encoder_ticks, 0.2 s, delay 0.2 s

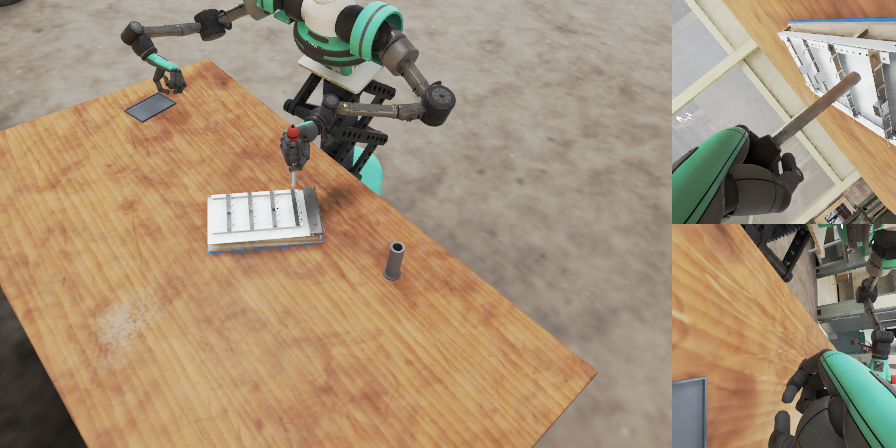R joints 54 47 -19 79 101 -104 -125, 548 -282 75, 40 39 -83, -69 72 1, 2, tips 18 35 106, 18 60 108, 6 43 74, -10 40 66, -22 39 60. L joints 46 71 -37 123 3 -53 -20, 625 350 185, 71 70 -12, -68 72 17, 0, tips 35 -64 103, 20 -38 67, 5 -36 67, -9 -32 63, -22 -31 61. Torso joints 152. Base. Camera 1405 1048 1115, -55 -39 -74, -63 77 6
2663,2580,1836,2949,3202,861,622,2,18,35,106,18,60,108,6,43,74,-10,40,66,-22,39,60,2571,2852,1628,3446,2083,1445,1821,0,35,-64,103,20,-38,67,5,-36,67,-9,-32,63,-22,-31,61,152,0,0,2048

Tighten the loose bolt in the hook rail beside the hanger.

2662,2580,1836,2948,3202,861,622,1,18,35,106,18,60,108,6,43,74,-10,40,66,-21,39,59,2601,2850,1625,3439,2140,1433,1777,0,35,-65,102,21,-46,56,5,-47,60,-10,-43,57,-21,-39,48,153,0,0,2048
